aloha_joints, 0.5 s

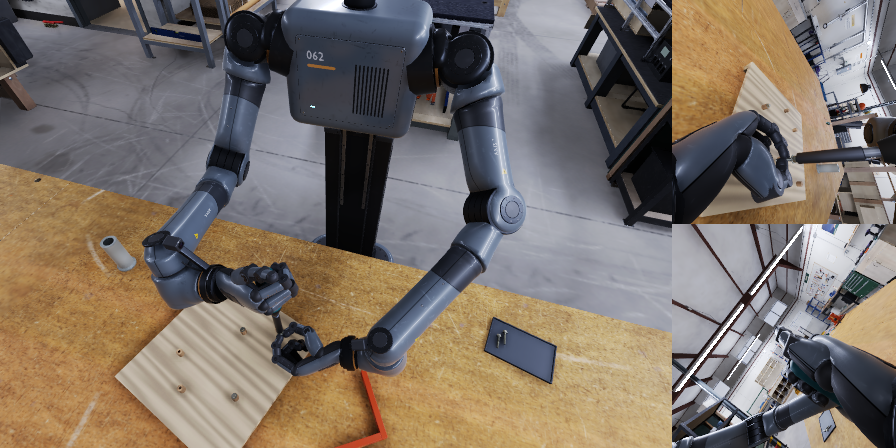R joints 23 13 -6 89 119 -78 18, 509 10 1101, -67 71 23, 74 65 14, 0, tips 69 94 79, 24 43 83, 6 39 78, -12 33 71. L joints 37 32 -50 69 134 -47 18, 545 -31 871, -44 -90 4, -78 41 47, 0, tips 17 -39 107, 24 -52 109, 6 -44 70, -13 -41 62. Torso joints 705. Base. Camera 780 136 1542, -63 -15 -76, -25 97 2
[0.642, 0.567, -0.881, 1.199, 2.344, -0.817, 0.316, 0.00, 0.017, -0.039, 0.107, 0.024, -0.052, 0.109, 0.006, -0.044, 0.070, -0.013, -0.041, 0.062, 0.401, 0.230, -0.110, 1.549, 2.072, -1.354, 0.315, 0.00, 0.069, 0.094, 0.079, 0.024, 0.043, 0.083, 0.006, 0.039, 0.078, -0.012, 0.033, 0.071, 0.705, 0.000, 0.000, 0.000]

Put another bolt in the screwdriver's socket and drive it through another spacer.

[0.644, 0.575, -0.878, 1.211, 2.343, -0.819, 0.323, 0.00, 0.018, -0.042, 0.106, 0.024, -0.049, 0.107, 0.006, -0.044, 0.070, -0.013, -0.041, 0.062, 0.401, 0.232, -0.110, 1.553, 2.070, -1.353, 0.316, 0.00, 0.066, 0.095, 0.079, 0.024, 0.043, 0.078, 0.006, 0.040, 0.073, -0.012, 0.035, 0.065, 0.705, 0.000, 0.000, 0.000]
